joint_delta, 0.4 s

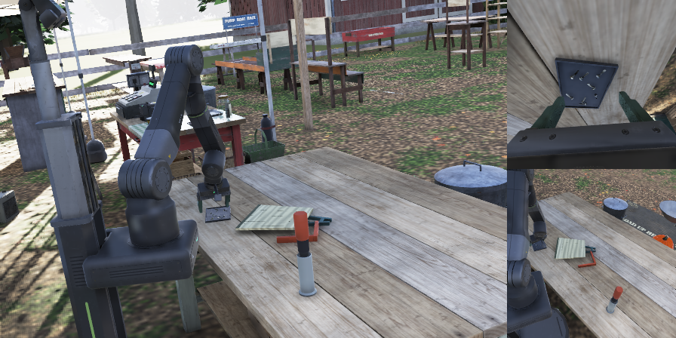R joints -67 53 98 79 20 66, 193 463 46, -14 49 -86, -96 -28 -1, 92. Torso joints 491. Base. Camera 412 -1543 740, -3 96 -27, 99 -1 -11

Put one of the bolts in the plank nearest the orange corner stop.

R611552536768686107488 B500500500
